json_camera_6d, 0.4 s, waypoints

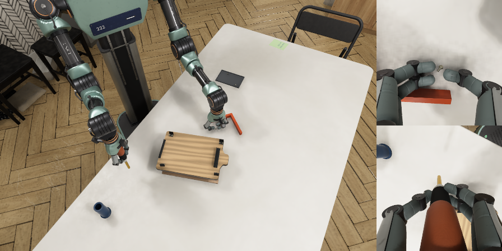R -270 126 1014, 5 55 83, 12 -83 55, 18, tips 0 -18 145, 12 16 145, -12 18 146. L 143 13 1294, 6 56 83, -94 30 -14, 11, tips 0 15 129, 12 -13 131, -12 -14 131. Base. Camera 1088, -5 -56 -83
{"right": {"position": [-0.270, 0.126, 1.014], "rotation": [-0.991, -0.071, 0.113, 0.122, -0.829, 0.545], "gripper": 0.018, "thumb": [0.000, -0.018, 0.145], "index": [0.012, 0.016, 0.145], "middle": [-0.012, 0.018, 0.146]}, "left": {"position": [0.143, 0.013, 1.294], "rotation": [0.327, 0.772, -0.545, -0.943, 0.303, -0.136], "gripper": 0.011, "thumb": [0.000, 0.015, 0.129], "index": [0.012, -0.013, 0.131], "middle": [-0.012, -0.014, 0.131]}, "base": [0.000, 0.000, 0.000]}

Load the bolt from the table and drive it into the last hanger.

{"right": {"position": [-0.270, 0.126, 1.013], "rotation": [-0.991, -0.072, 0.113, 0.122, -0.830, 0.544], "gripper": 0.003, "thumb": [0.000, 0.013, 0.129], "index": [0.012, -0.005, 0.136], "middle": [-0.012, -0.010, 0.133]}, "left": {"position": [0.143, 0.013, 1.296], "rotation": [0.328, 0.772, -0.544, -0.943, 0.303, -0.137], "gripper": 0.000, "thumb": [0.000, 0.010, 0.129], "index": [0.012, -0.008, 0.131], "middle": [-0.012, -0.009, 0.131]}, "base": [0.000, 0.000, 0.000]}
